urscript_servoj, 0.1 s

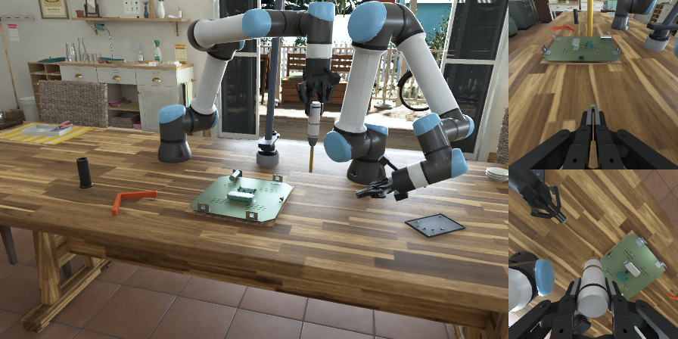R joints 54 30 53 84 90 12, 365 229 1094, 1 0 -100, 67 -74 1, 35. L joints -49 9 132 86 61 20, 377 406 834, -10 -86 -50, -99 10 3, 2. Camera 1522 348 1338, -90 -24 -37, -26 96 1
servoj([0.9448, 0.5267, 0.9324, 1.4623, 1.5759, 0.2085]) # right
rq_move(150) # right
servoj([-0.8636, 0.1577, 2.3087, 1.5018, 1.0654, 0.3567]) # left
rq_move(250) # left

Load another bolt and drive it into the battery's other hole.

servoj([0.9477, 0.5397, 0.9337, 1.4811, 1.5732, 0.2118]) # right
rq_move(187) # right
servoj([-0.8306, 0.2178, 2.3464, 1.4217, 0.9587, 0.2568]) # left
rq_move(255) # left
